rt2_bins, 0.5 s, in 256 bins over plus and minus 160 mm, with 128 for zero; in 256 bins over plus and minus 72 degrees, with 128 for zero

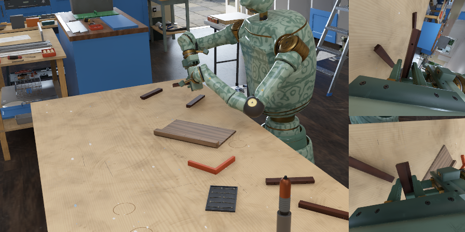R 435 -113 904, -1 47 -88, 0 88 47, 27. L 471 -108 900, 0 -88 -47, 0 -47 88, 27. Base. Camera 1201 1908 1598, -28 -88 -38, -94 33 -6

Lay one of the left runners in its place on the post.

0 128 128 128 128 128 128 136 128 128 128 128 128 128 238 128 128 128
